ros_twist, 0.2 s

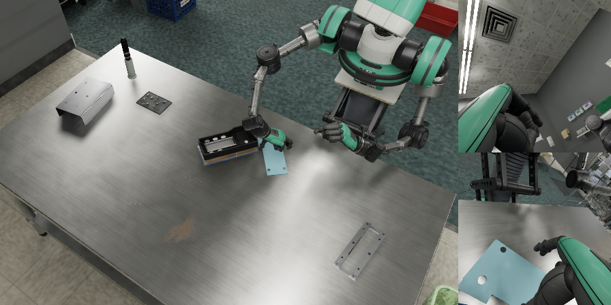R 517 -200 53, -6 -4 -100, -64 77 0, 96, tips 15 -11 123, 24 105 124, 6 106 125, -10 40 66, -21 39 60. L 569 -21 300, 45 -87 -21, -8 19 -98, 0, tips 21 -44 81, 17 -47 124, 7 -43 74, -10 -41 66, -22 -39 59. Base. Camera 1529 248 1349, -53 -35 -77, -55 83 -1

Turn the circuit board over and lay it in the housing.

right_twist: {linear: {x: 0.002, y: 0.001, z: -0.080}, angular: {x: 0.00, y: 0.00, z: 0.00}}
right_gripper: {position: 0.096}
right_thumb: {thumb_x: 0.000, thumb_y: 0.000, thumb_z: 0.000}
right_index: {index_x: 0.000, index_y: 0.000, index_z: 0.000}
right_middle: {middle_x: 0.000, middle_y: 0.000, middle_z: 0.000}
right_ring: {ring_x: 0.000, ring_y: 0.000, ring_z: 0.000}
right_little: {little_x: 0.000, little_y: 0.000, little_z: 0.000}
left_twist: {linear: {x: 0.000, y: 0.000, z: 0.000}, angular: {x: 0.00, y: 0.00, z: 0.00}}
left_gripper: {position: 0.000}
left_thumb: {thumb_x: 0.000, thumb_y: 0.000, thumb_z: 0.000}
left_index: {index_x: 0.000, index_y: 0.000, index_z: 0.000}
left_middle: {middle_x: 0.000, middle_y: 0.000, middle_z: 0.000}
left_ring: {ring_x: 0.000, ring_y: 0.000, ring_z: 0.000}
left_little: {little_x: 0.000, little_y: 0.000, little_z: 0.000}
cmd_vel: {linear: {x: 0.000, y: 0.000}, angular: {z: 0.00}}
